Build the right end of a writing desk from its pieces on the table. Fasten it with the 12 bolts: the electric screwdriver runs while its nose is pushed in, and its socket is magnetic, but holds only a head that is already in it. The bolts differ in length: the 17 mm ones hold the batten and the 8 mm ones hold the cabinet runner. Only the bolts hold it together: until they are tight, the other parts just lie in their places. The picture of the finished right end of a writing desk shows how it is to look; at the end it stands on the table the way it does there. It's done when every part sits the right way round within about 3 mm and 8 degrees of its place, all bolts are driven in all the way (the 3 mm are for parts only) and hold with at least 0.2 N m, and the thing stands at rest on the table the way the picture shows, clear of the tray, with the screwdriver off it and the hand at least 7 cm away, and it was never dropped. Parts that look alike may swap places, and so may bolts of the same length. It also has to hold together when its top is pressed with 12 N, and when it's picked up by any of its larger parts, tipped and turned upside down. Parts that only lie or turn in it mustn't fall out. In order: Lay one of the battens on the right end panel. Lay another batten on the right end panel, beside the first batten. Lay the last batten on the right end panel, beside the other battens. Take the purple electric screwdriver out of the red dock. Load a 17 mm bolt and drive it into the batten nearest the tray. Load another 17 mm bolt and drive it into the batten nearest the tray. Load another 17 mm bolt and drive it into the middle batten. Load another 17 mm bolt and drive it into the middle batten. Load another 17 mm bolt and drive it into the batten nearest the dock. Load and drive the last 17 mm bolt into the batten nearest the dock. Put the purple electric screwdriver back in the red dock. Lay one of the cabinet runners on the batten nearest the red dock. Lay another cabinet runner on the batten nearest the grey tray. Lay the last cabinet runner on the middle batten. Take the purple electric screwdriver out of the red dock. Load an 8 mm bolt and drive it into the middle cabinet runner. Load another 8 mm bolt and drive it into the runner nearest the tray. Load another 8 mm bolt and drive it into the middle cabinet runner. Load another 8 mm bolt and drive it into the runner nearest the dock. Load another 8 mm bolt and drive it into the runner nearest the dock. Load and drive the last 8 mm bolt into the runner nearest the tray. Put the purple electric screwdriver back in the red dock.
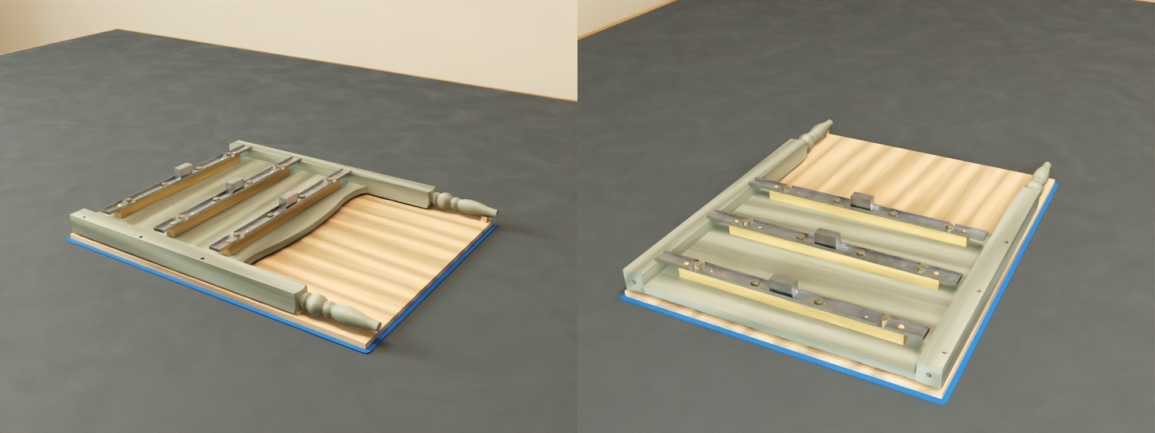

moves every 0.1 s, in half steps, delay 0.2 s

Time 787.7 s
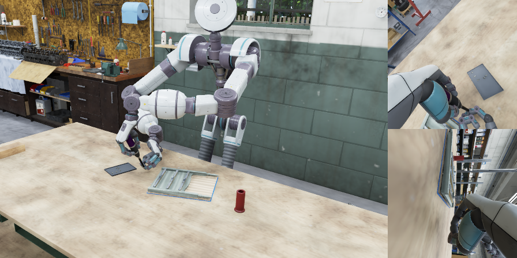C519 R438701669442553438564482425000t524550632i528566635m509554586e401640818 L427670660536589529569454556023t519470653i533428654m507426654e541606658

L503498508510534511500
Rt500503499 L501498507510534511500
Ri501497499 L499498508513534510500
Rt500504498i501497498m500500499 L498498505513534510500
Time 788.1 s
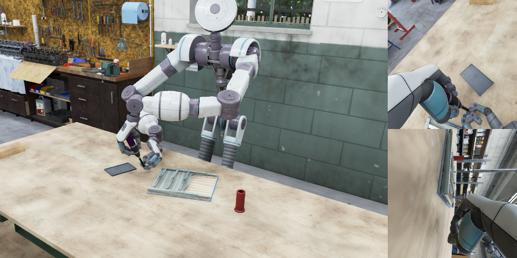C519 R438701669442553438564482425000t525550632i528566635m509554586e401640818 L427669661536590526584457533023t519470653i533428654m507426654e545608658

Ri501496498m500500498 L498500504512534512500
R500500500 L499500502512534512500
R500498500t499503499i500498499 L500500500511534509500
Rm500500501 L503498499511534509500
